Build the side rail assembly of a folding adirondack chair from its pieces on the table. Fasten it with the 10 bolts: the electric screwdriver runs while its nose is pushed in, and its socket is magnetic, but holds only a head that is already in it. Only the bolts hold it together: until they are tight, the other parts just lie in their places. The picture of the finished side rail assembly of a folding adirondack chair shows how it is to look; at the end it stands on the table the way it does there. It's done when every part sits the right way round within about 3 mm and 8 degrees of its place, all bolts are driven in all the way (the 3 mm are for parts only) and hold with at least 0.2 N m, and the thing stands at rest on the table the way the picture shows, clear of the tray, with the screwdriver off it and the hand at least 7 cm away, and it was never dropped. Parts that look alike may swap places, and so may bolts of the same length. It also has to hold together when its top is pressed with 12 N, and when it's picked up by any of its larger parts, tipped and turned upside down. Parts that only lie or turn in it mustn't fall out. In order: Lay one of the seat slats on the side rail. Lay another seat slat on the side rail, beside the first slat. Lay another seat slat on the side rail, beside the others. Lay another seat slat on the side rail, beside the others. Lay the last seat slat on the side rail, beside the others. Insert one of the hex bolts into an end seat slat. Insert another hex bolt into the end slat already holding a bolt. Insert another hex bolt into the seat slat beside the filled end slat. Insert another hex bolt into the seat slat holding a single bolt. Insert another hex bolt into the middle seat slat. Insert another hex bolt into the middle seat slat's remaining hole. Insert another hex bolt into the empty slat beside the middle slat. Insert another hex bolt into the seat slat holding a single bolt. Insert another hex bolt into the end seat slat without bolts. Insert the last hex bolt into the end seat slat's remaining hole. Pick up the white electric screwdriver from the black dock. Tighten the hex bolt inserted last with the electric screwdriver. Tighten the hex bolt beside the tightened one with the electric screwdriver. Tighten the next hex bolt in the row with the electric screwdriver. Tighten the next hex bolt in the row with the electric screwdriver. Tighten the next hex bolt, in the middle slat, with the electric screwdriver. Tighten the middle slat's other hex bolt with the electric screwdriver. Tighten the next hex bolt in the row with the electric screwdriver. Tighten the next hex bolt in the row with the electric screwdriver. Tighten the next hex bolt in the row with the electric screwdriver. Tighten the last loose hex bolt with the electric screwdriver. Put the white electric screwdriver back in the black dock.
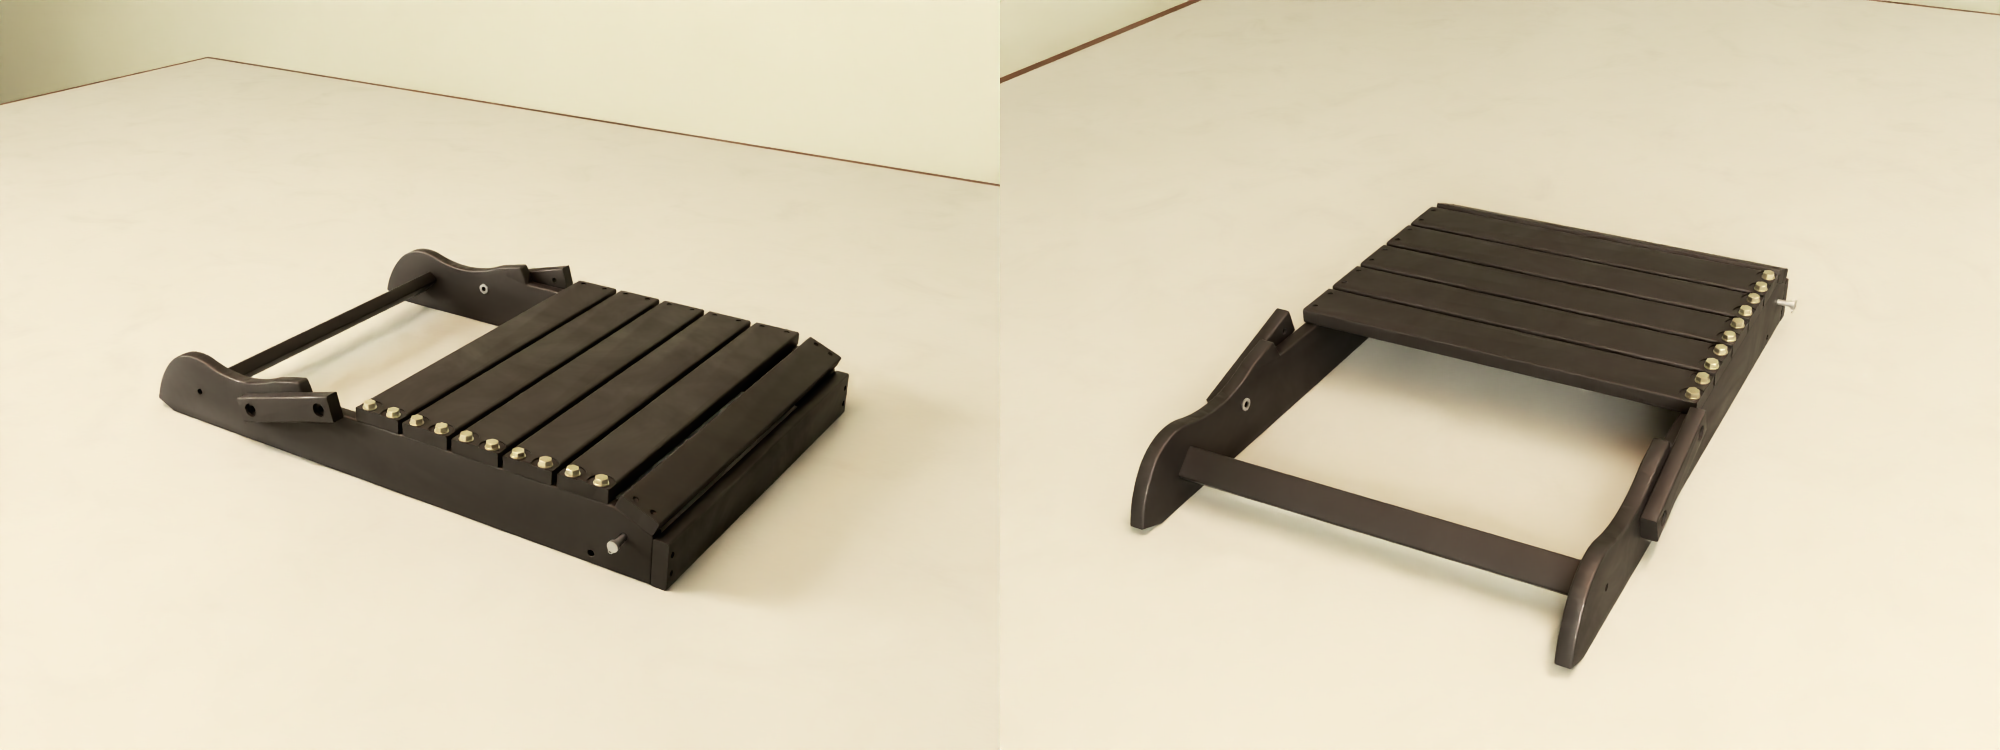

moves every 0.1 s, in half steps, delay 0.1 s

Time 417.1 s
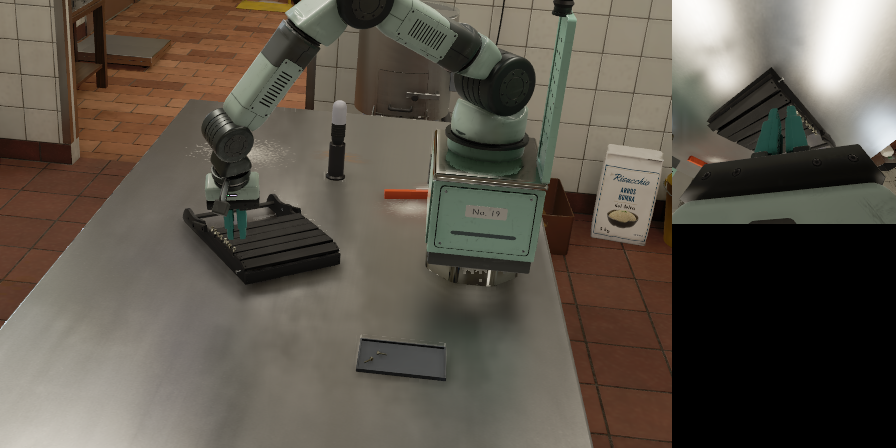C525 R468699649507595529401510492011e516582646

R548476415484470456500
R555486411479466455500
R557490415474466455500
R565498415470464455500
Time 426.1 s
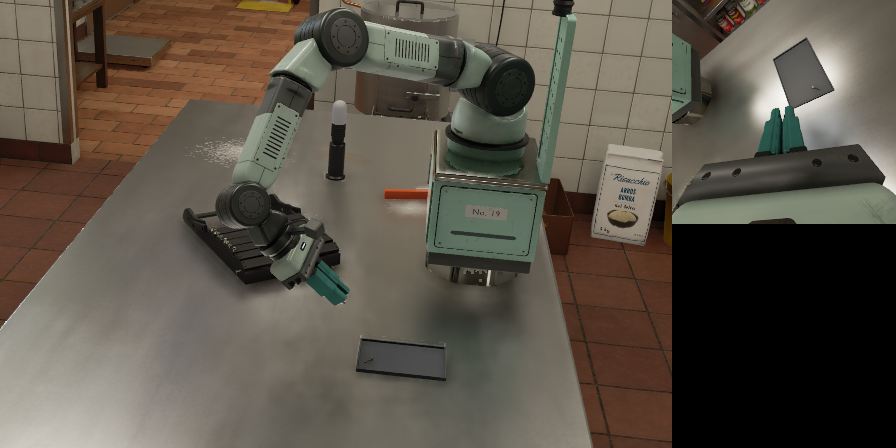C525 R515700599570571503471533410006e506604645

R416478559540532535500
R417480568541534539500
R421484572538536538500e520450507
R423486576534536540500
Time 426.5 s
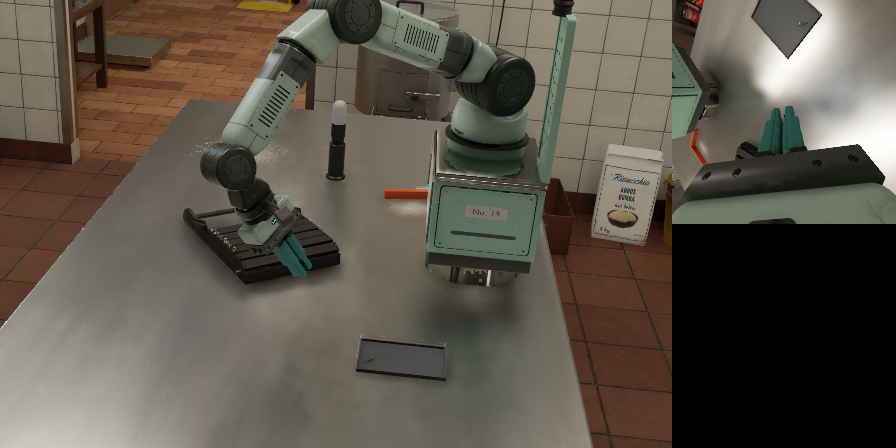C525 R496695613550586512438546437006e512589646

R425490582533538541500
R426496584528538542500
R430504588524538542500
R440510589522536543500
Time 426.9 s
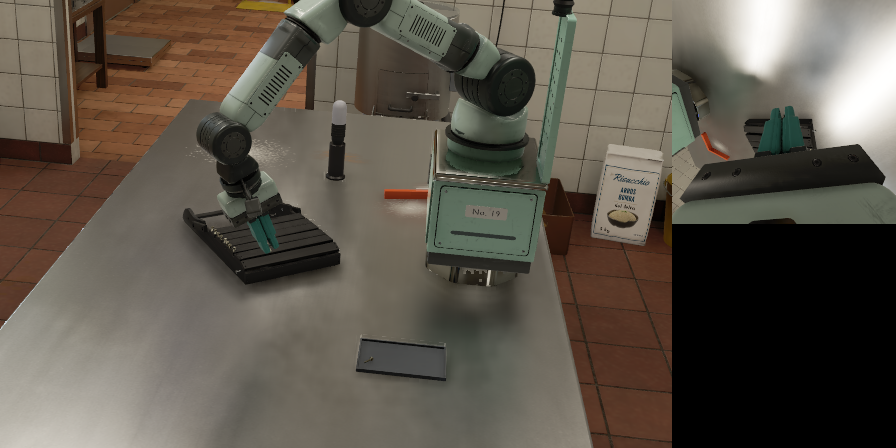C525 R482694629531593519415536463006e515583647

R447522590520536544500
R453532584516534541500
R462542575513528534500
R469548559509522527500
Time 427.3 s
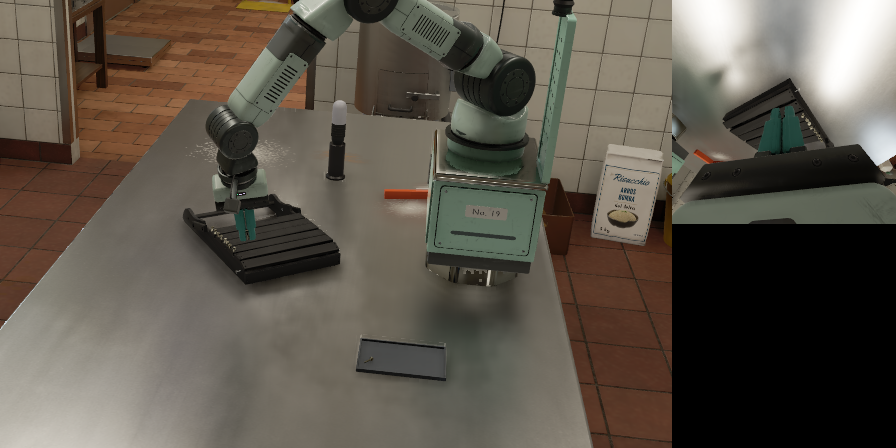C525 R472699647509596527401512490006e518580645

R479544540506514519500
R489534525504508511500
R496516509
R499506503
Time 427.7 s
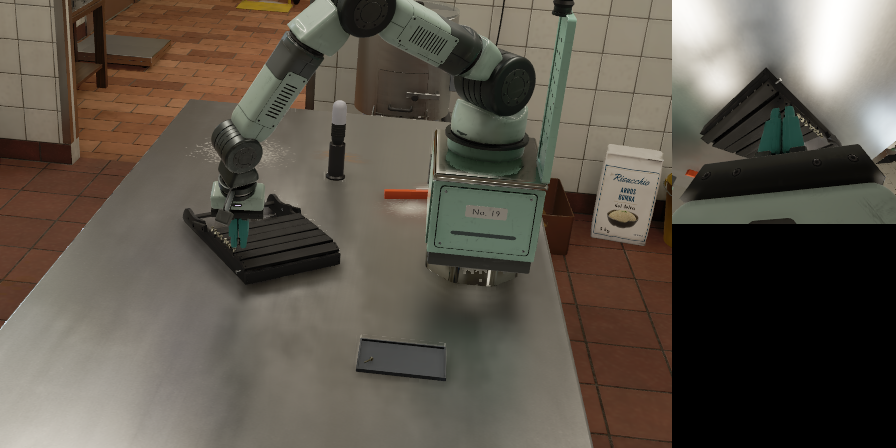C525 R468707655500595530400500500006e516585642

hold
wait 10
R499502498
R498506497
R496510493
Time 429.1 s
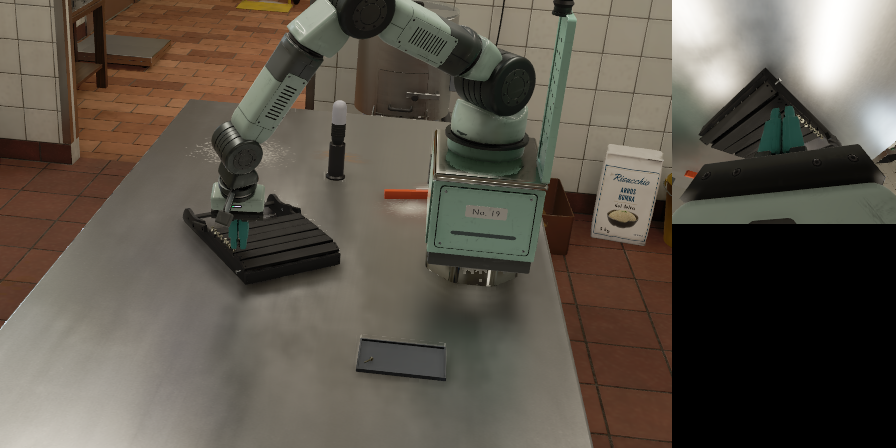C525 R468707654500595530400500500006e516586642

R497514490
R498514492
R500510496
hold
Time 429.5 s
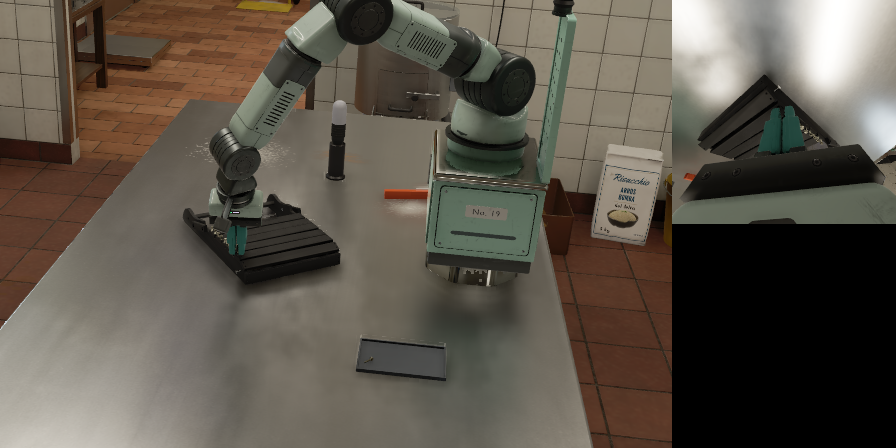C525 R467710653500595530400500500006e515589641

R500502500
hold
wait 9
R498500501
hold
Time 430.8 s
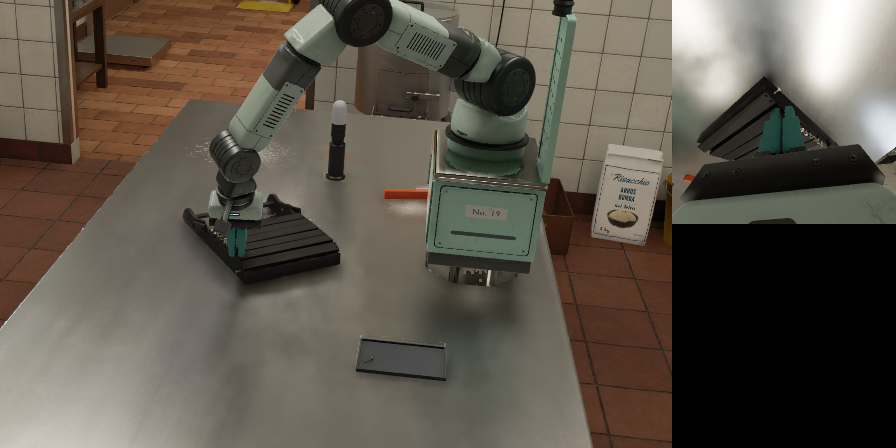C525 R467710653500595530400500500006e515589641

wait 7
R499498498
hold
hold
hold
hold
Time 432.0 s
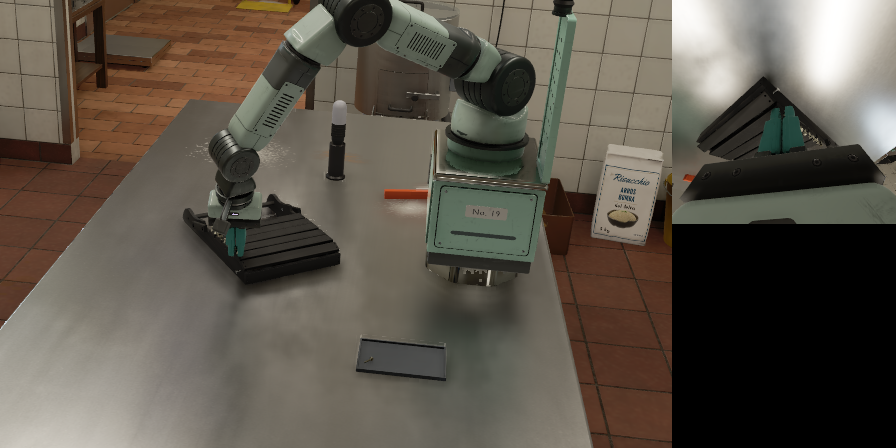C525 R467710653500595530400500500006e515589641

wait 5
R500504500
R502508499
hold
hold
hold
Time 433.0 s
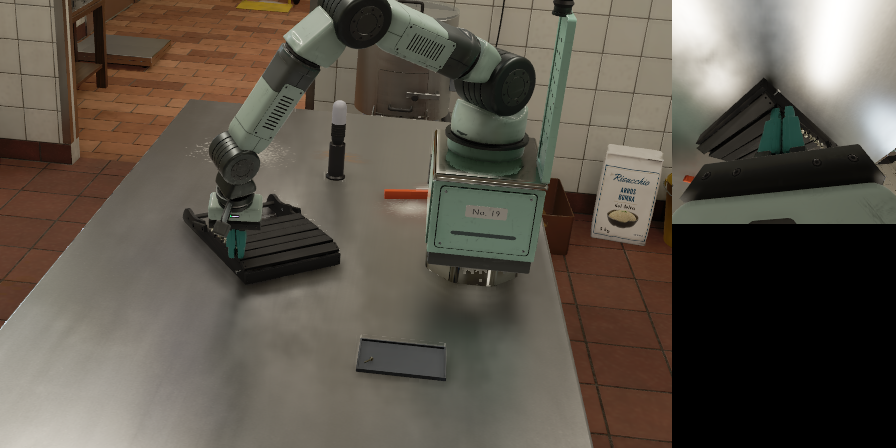C525 R467711653500595530400500500006e515589641

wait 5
R498500501
R498502501
hold
R498500501
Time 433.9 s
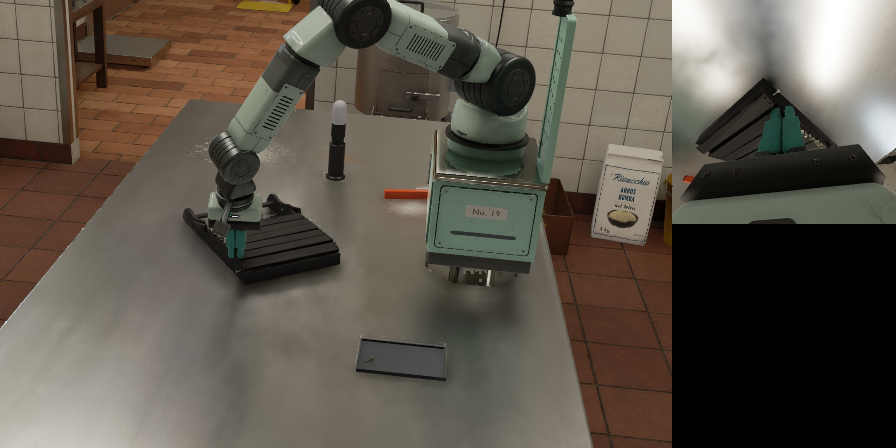C525 R467711653500595530400500500006e515590641

hold
R500500500500500500505
R500500500
hold
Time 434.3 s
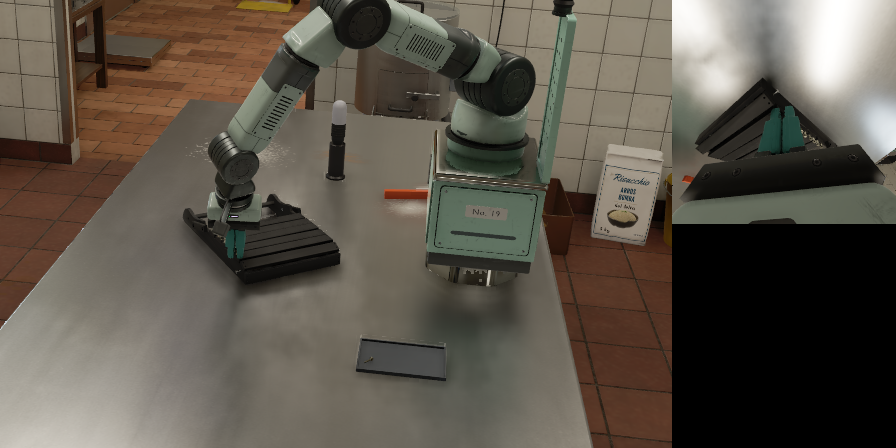C525 R467711653500595530400500500006e515590641

hold
hold
hold
hold
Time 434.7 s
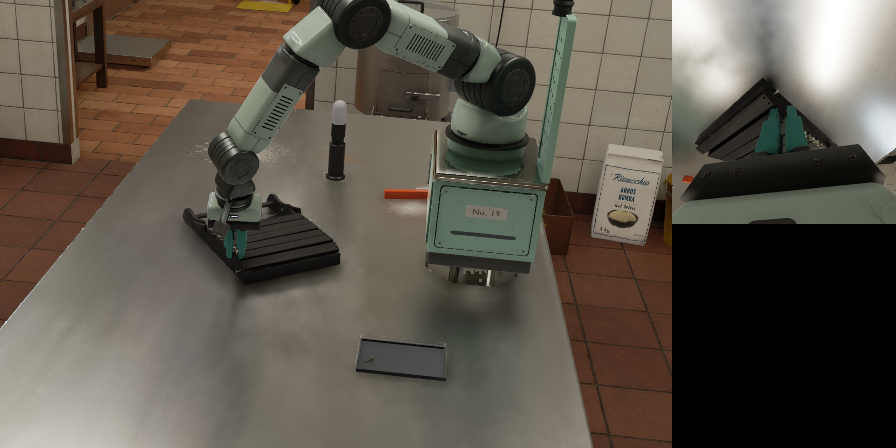C525 R467711653500595530400500500011e515590641

hold
hold
hold
hold
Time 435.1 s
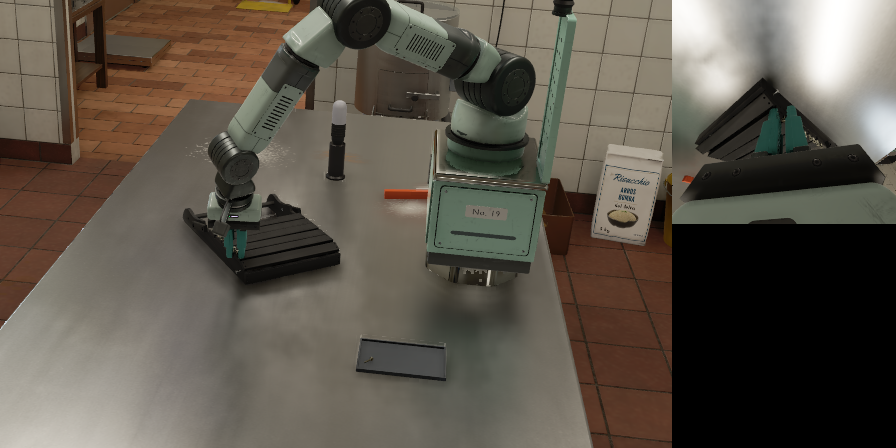C525 R467711653500595530400500500011e515590641

hold
hold
hold
hold
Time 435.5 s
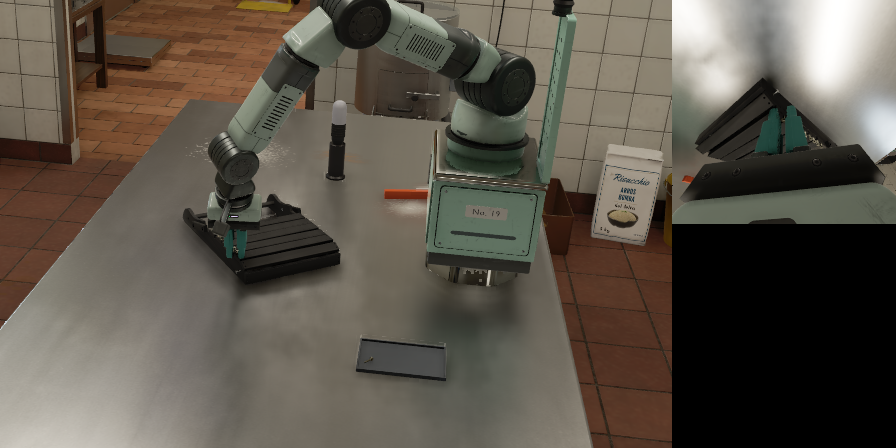C525 R467711653500595530400500500011e515590641

hold
hold
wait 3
R500498500
R502490499
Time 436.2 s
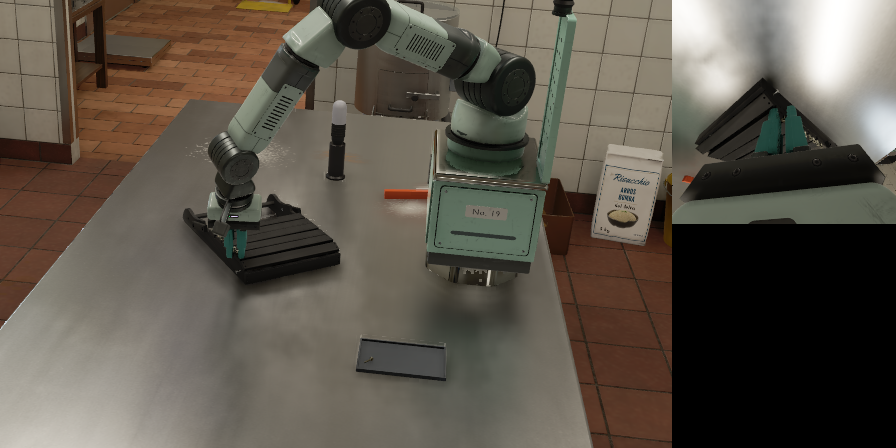C525 R467711653500595530400500500011e515590641

R503476498502496499500
R508462493504490495500
R511452482507476489500e516472500
R513448470512462481500
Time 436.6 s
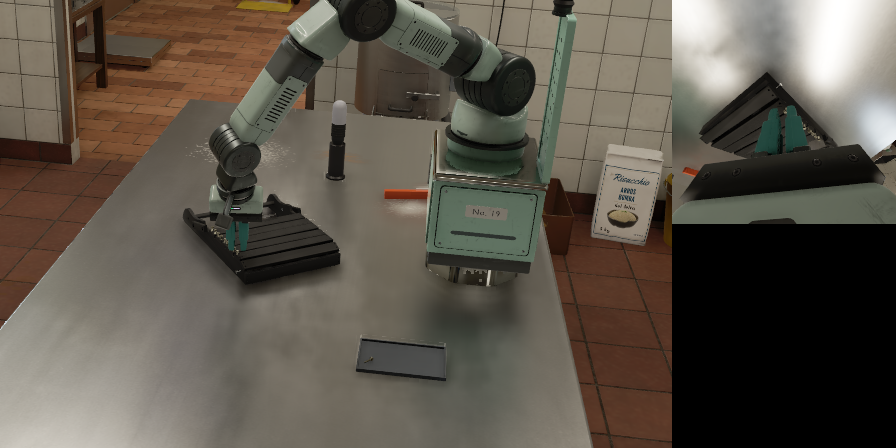C525 R468705652501595532400503494011e517586641

R517454456520446475500
R522460449527432471509
R525470447530426467500
R528478448531424466500
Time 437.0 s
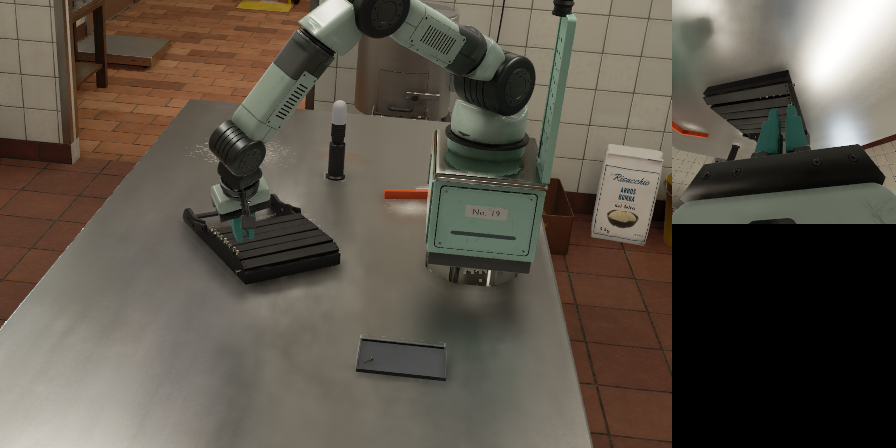C525 R471696643501589547413524457017e521584637

R531484450533424465500
R534488451533426465500
R536492450534426467500
R539494448534426467500
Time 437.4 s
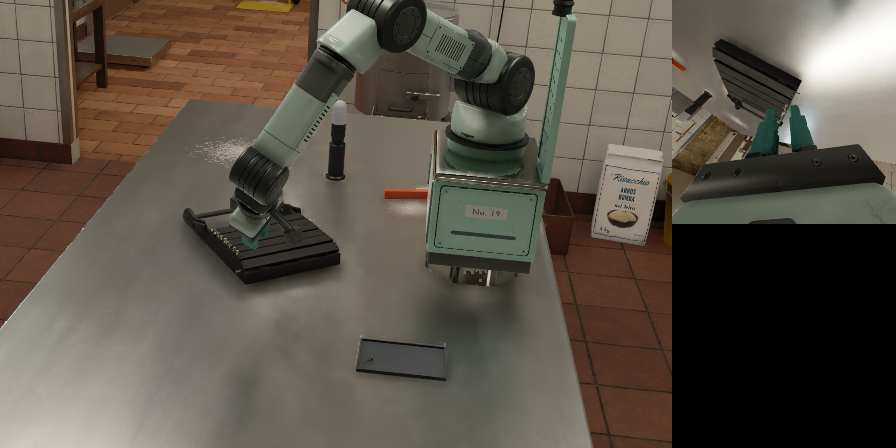C525 R478692632492576564456555429020e527587627

R540496452534428467500
R538496453537428468500
R541498451540426468500
R541500454540428468500e543512466
